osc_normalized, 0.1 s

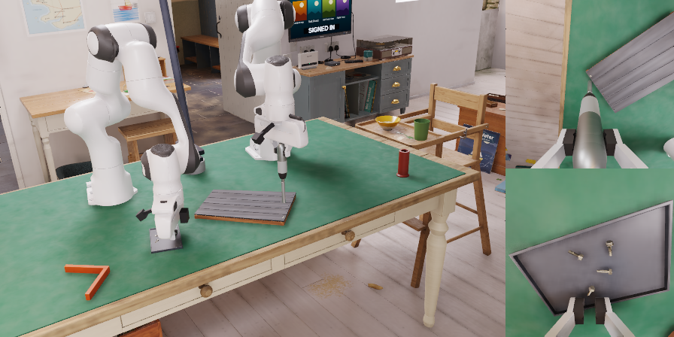R 495 -292 26, 0 0 -100, -82 58 0, 12. L 603 50 252, 0 1 -100, -98 -18 0, 30. Camera 1823 -744 797, -81 45 -38, 51 86 -5

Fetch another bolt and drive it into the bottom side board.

[0.000, 0.001, -0.015, 0.000, 0.000, 0.000, 0.71, 0.000, 0.000, 0.000, 0.000, 0.000, 0.000, 1.00]
